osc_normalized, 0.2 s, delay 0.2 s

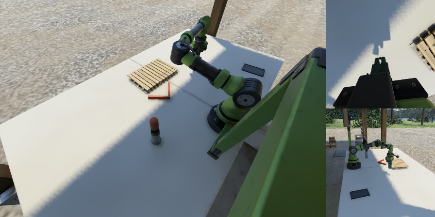R 373 -276 841, 2 -3 -100, 60 80 -1, 6. Camera 29 445 1297, 40 -44 -80, -74 -67 0

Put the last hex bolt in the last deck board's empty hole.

[0.197, 0.185, -0.009, 0.105, 0.136, -0.001, 0.99]
